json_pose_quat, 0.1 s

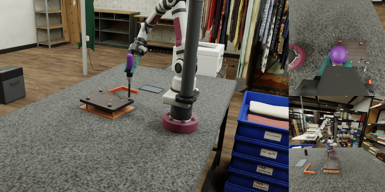R 303 -50 218, 10 56 -82, 98 -18 0, 32. Camera -286 1144 587, 36 -86 -36, -92 -40 4
{"arm": {"position": [0.303, -0.050, 0.218], "rotation": [0.190, -0.735, -0.609, -0.228], "gripper": 0.032}}

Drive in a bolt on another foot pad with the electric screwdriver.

{"arm": {"position": [0.307, -0.039, 0.226], "rotation": [0.195, -0.722, -0.625, -0.224], "gripper": 0.000}}
